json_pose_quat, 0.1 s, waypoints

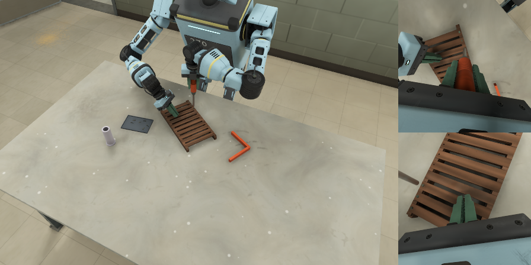R 418 -39 41, 1 62 -79, 100 -1 0, 4. L 325 23 184, 0 -1 -100, -42 91 -1, 30. Base. Camera 1301 524 1118, -58 -28 -76, -43 90 0
{"right": {"position": [0.418, -0.039, 0.041], "rotation": [0.229, -0.670, -0.667, -0.233], "gripper": 0.004}, "left": {"position": [0.325, 0.023, 0.184], "rotation": [0.001, 0.213, -0.977, 0.003], "gripper": 0.030}, "base": [0.000, 0.000, 0.000]}

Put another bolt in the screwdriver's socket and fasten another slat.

{"right": {"position": [0.420, -0.044, 0.051], "rotation": [0.213, -0.643, -0.698, -0.231], "gripper": 0.009}, "left": {"position": [0.325, 0.023, 0.198], "rotation": [0.002, 0.213, -0.977, 0.005], "gripper": 0.000}}
